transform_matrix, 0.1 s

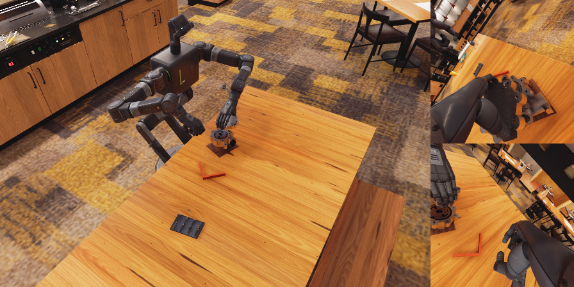R 430 -404 302, 0 0 -100, 94 34 0, 11, tips 17 29 106, 17 65 108, 6 44 74, -10 40 66, -21 39 60. L 442 -100 183, 14 1 -99, 21 98 4, 96, tips 15 7 123, 21 -122 112, 4 -108 125, -12 -114 118, -29 -110 98. Base. Camera 1219 -1384 1383, -41 61 -67, 84 55 -2
right matrix: -0.335 0.942 -0.001 0.430 0.942 0.335 -0.002 -0.404 -0.001 -0.002 -1.000 0.302; gripper: 0.011; thumb: 0.017 0.029 0.106; index: 0.017 0.065 0.108; middle: 0.006 0.044 0.074; ring: -0.010 0.040 0.066; little: -0.021 0.039 0.060
left matrix: -0.967 0.212 0.139 0.442 0.216 0.976 0.015 -0.100 -0.132 0.044 -0.990 0.183; gripper: 0.096; thumb: 0.015 0.007 0.123; index: 0.021 -0.122 0.112; middle: 0.004 -0.108 0.125; ring: -0.012 -0.114 0.118; little: -0.029 -0.110 0.098
base: 0.000 0.000 0.000

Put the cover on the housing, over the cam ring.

right matrix: -0.335 0.942 -0.001 0.430 0.942 0.335 -0.001 -0.404 -0.001 -0.001 -1.000 0.302; little: -0.021 0.039 0.059
left matrix: -0.926 0.364 0.095 0.428 0.366 0.931 -0.002 -0.130 -0.089 0.033 -0.995 0.182; gripper: 0.092; thumb: 0.010 -0.020 0.125; index: 0.021 -0.118 0.114; middle: 0.006 -0.091 0.126; ring: -0.013 -0.105 0.120; little: -0.029 -0.109 0.098
